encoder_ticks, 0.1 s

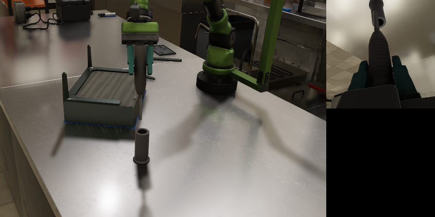R joints -25 38 -6 57 5 78 107, 528 292 255, 19 45 -87, -91 41 1, 37. Camera 977 1098 604, -49 -75 -44, -85 52 5
1768,2479,1985,2698,2099,2933,3261,37

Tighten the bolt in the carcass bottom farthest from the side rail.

1835,2406,2012,2826,2136,2918,3145,27
